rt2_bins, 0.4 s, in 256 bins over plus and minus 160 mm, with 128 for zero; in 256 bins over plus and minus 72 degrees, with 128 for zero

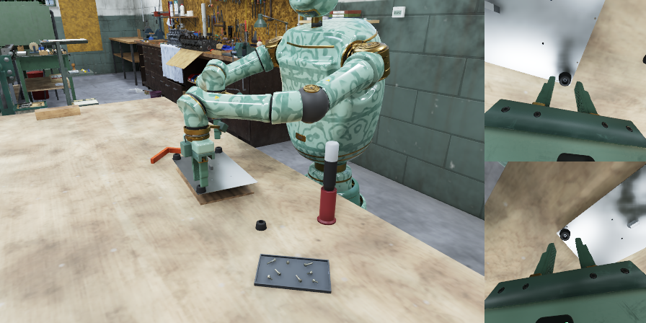R 456 -89 870, 0 0 -100, 50 86 0, 38. L 633 174 838, 0 1 -100, 0 100 1, 38. Base. Camera 959 1029 1251, -44 -82 -37, -88 48 -2

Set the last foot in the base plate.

0 128 128 128 128 128 128 167 128 129 151 128 128 128 166 128 128 128
